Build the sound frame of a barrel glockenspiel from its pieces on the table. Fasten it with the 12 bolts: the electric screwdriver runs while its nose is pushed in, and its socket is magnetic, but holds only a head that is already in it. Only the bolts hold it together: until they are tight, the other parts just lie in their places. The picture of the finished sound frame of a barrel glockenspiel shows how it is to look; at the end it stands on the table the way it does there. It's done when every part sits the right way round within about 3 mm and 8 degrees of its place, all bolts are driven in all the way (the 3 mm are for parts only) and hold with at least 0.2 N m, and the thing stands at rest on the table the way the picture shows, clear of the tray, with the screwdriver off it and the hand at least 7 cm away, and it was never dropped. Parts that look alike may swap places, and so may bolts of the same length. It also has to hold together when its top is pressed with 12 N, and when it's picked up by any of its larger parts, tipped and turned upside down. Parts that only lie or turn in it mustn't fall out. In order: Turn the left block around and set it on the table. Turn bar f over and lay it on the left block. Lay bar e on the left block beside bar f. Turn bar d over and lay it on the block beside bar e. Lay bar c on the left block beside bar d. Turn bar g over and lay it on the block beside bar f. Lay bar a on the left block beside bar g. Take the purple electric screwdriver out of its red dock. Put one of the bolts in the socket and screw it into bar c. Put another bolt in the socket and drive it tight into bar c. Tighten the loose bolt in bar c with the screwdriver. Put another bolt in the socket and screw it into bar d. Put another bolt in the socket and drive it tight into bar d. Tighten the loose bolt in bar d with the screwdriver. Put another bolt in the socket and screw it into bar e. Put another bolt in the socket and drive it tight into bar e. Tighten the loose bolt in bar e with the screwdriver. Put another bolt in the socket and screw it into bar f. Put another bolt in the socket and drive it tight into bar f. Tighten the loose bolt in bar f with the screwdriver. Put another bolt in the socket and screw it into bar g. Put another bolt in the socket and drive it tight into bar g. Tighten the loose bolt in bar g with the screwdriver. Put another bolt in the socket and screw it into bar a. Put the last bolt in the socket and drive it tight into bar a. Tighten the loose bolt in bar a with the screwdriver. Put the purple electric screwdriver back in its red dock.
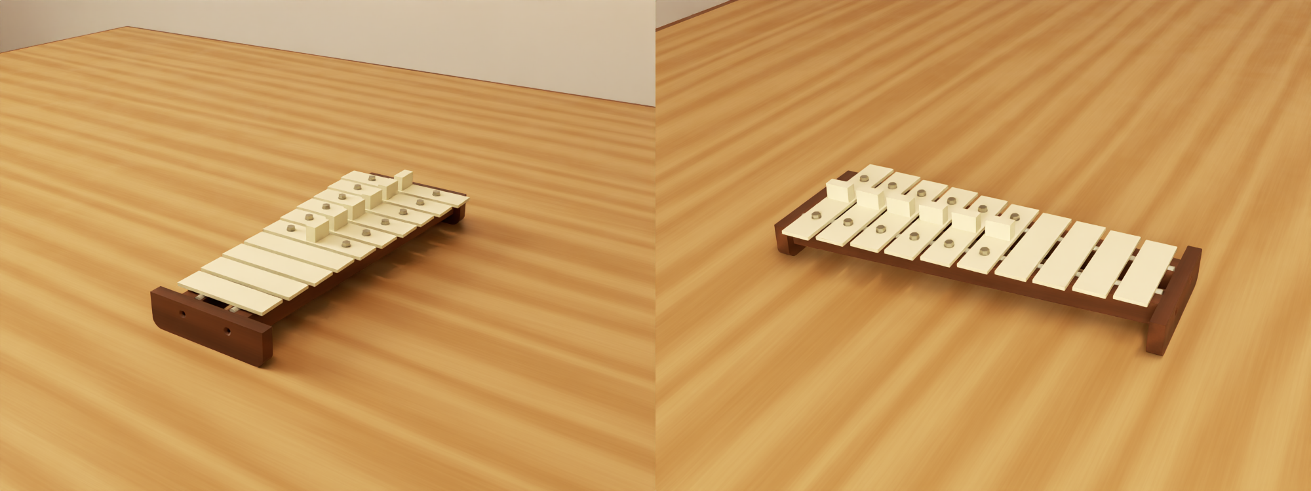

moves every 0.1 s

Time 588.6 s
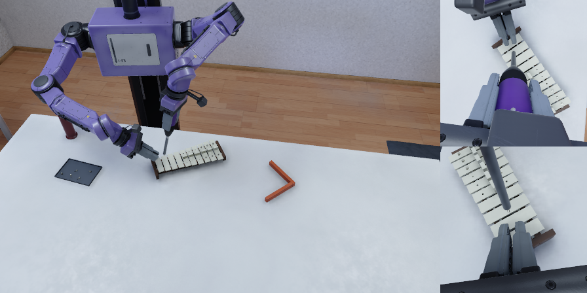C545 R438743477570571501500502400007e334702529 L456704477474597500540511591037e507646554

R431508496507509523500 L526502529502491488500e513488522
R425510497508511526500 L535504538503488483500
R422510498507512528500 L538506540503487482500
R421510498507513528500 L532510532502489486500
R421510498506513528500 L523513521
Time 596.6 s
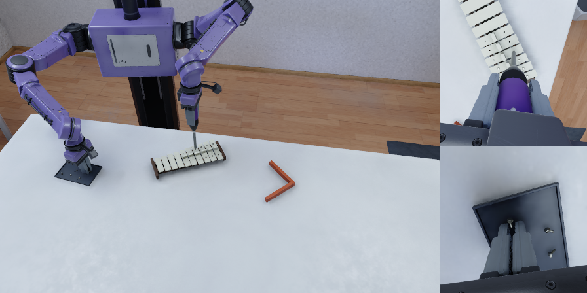C545 R372758474500600500461500408007e316684534 L475712494497600500524501597037e515643566

R500501501500500500503 L500500503
R500501501500500500503 L497500503
R500501501500500500497 L495500500
L496500497
R499501499500500500497 L498500496
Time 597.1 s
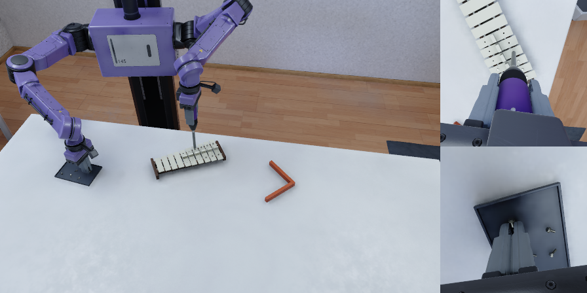C545 R372758474500600500461500408002e316684534 L474712494497600500524500597037e515642566

L502500497
L504500500
L503500503
R500501500 L501500504
R500501500500500500506 L498500503
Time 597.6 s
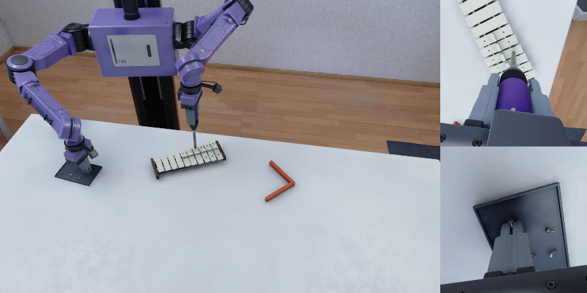C545 R372758474500600500461500408002e316684534 L475713494497600500524501597037e515643567

L498500500
hold
L500500498
hold
hold
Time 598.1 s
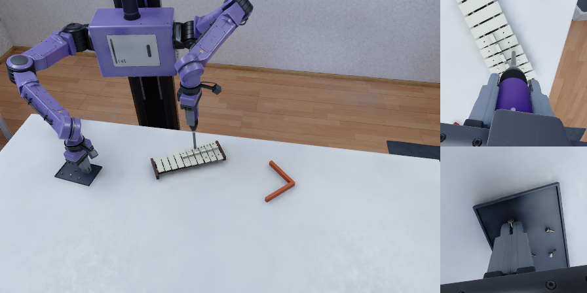C545 R372758474500600500461500408002e316684534 L474713494497600500524500597037e515643566

hold
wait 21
R500500500500500500492 L500499500500500500492
R500497500
R502492500500500499500
R508484500500499497500 L499500501
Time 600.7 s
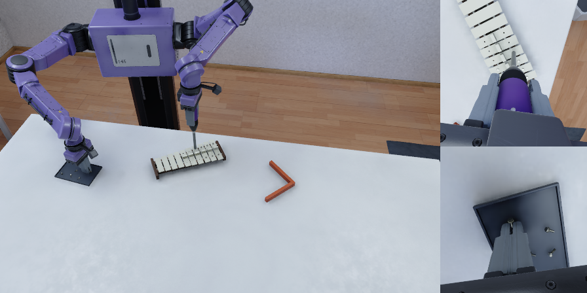C545 R372757474500600500461500408002e316684534 L474713494497600500524500597037e515643566

R519480501500497494500
R539481502500494488500 L499501501
R558485502499491483500
R570488503498490478500 L501501500
R576489504498489476500 L502501500
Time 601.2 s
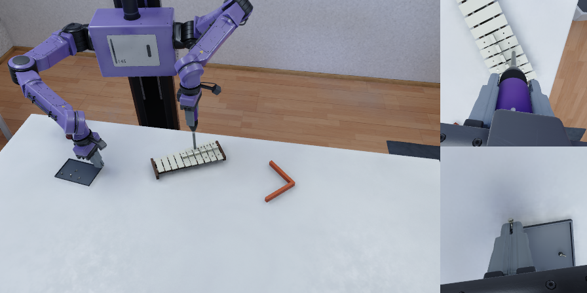C545 R389750474517599500470505405002e320685532 L474714494497600500524500597037e515643566

R577490505497489475500 L503501502
R578491505496488475500 L502500503
R577491504495489475500 L499501503
R577490503494489475500 L496500501
R577489503493490475500 L496500498
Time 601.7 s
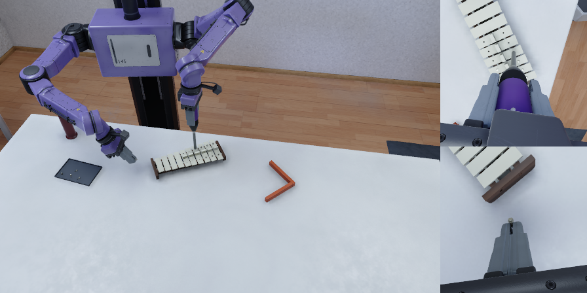C545 R420746476549587501488508401002e329694529 L474714494497600499524501597037e516643567

R575489503493491475500 L498501496
R569492503493492477500 L502500496
R558496502494494481500 L504500499
R539504501495496487500 L503500502
R521510500497498492500 L501500504
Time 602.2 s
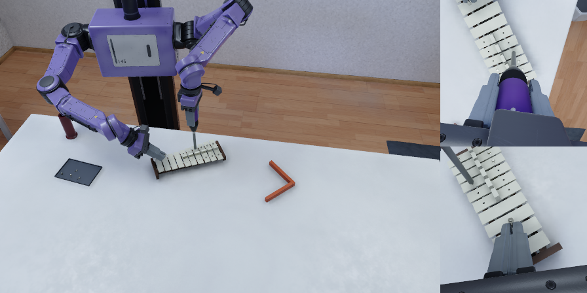C545 R447744477572569501501501400002e342703528 L475714494496600501525500597037e515643566

R508513500 L498500503
R502511499 L496500500
R501509500 L497500498
R500507500 L499500497
R500506500 L501500498
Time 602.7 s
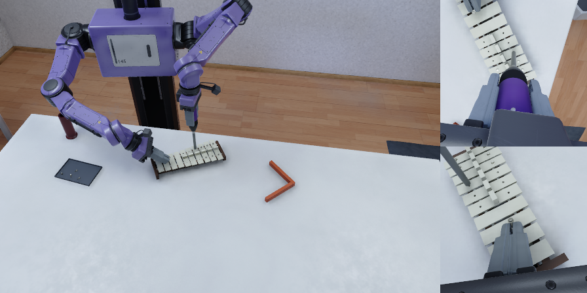C545 R449748477574567501502500400002e343707529 L474714494498600501524500597037e514642566

R500505500 L502500499
L502500500
L501500501
L500500500
hold
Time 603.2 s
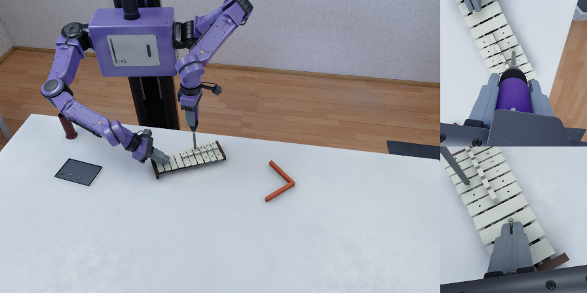C545 R449749477575567501502499400002e343707529 L474714494497600500524501597037e515643566

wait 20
L500501500500500500490
L500503500
L500505500
L500507500
L500507500
hold
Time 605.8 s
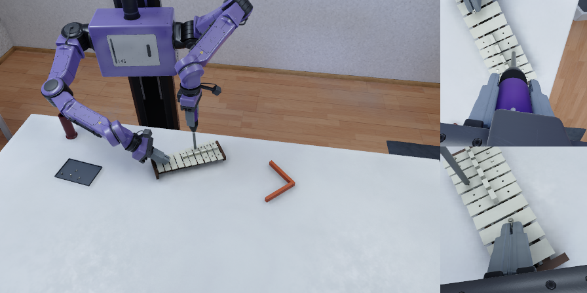C545 R449749477575567501502499400002e343707529 L474715494497600500524501597037e515643566

hold
hold
hold
hold
hold
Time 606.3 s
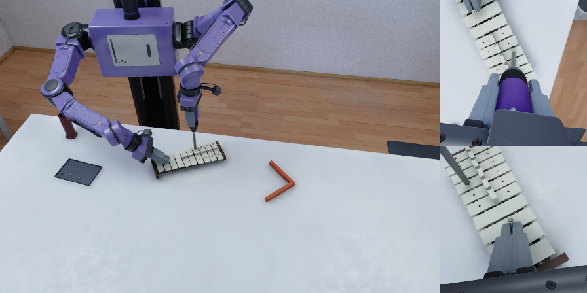C545 R449749477575567501502499400002e343707529 L474715494497600500524501597037e515643566

hold
hold
hold
hold
hold
